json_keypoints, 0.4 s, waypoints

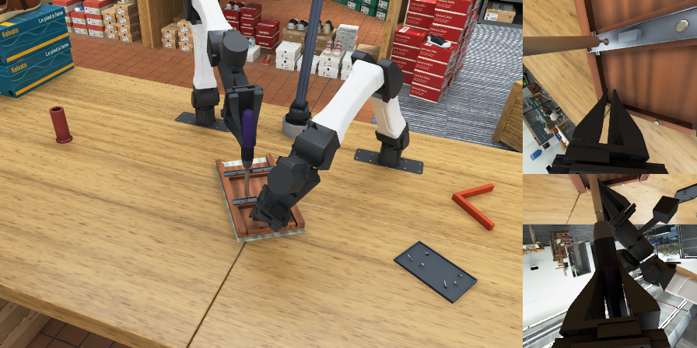R 420 -12 198, 71 56 -42, -62 78 0, 27. L 480 31 41, 22 -57 -79, -12 79 -60, 9. Camera 1211 289 725, -77 -26 -59, -34 94 3
{"right": {"points": [334.7, -79.6, 249.1, 434.8, -30.7, 198.6, 405.6, 6.2, 198.4]}, "left": {"points": [453.6, 99.0, 135.8, 478.0, 42.2, 31.9, 481.6, 19.3, 49.3]}}

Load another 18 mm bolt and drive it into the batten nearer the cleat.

{"right": {"points": [335.1, -79.3, 249.1, 432.1, -26.3, 198.9, 409.3, 2.6, 198.8]}, "left": {"points": [453.6, 99.1, 136.0, 477.9, 42.3, 32.2, 481.5, 19.4, 49.6]}}
